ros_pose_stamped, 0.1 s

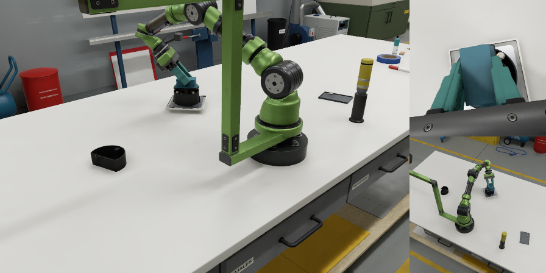R 458 -33 866, -46 -45 -77, -70 72 0, 36. Camera -573 751 1269, 69 -58 -44, -65 -76 -2
pose: {position: {x: 0.4575, y: -0.0330, z: 0.8665}, orientation: {x: 0.355, y: -0.870, z: 0.128, w: 0.316}}
gripper: {position: 0.0363}

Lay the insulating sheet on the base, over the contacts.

pose: {position: {x: 0.4575, y: -0.0330, z: 0.8650}, orientation: {x: 0.355, y: -0.870, z: 0.128, w: 0.316}}
gripper: {position: 0.0000}
